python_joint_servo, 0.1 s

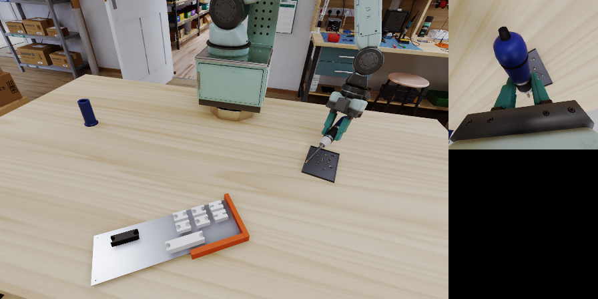R joints -87 53 -21 109 -2 25 109, 208 363 838, 26 -17 -95, 56 83 1, 32. Camera 897 161 1247, -77 -16 -61, -23 97 3
arm.servo_j([-1.520, 0.932, -0.365, 1.897, -0.034, 0.440, 1.902])
arm.gripper.move(0.032)

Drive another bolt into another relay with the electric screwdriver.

arm.servo_j([-1.521, 0.930, -0.365, 1.897, -0.035, 0.442, 1.903])
arm.gripper.move(0.000)
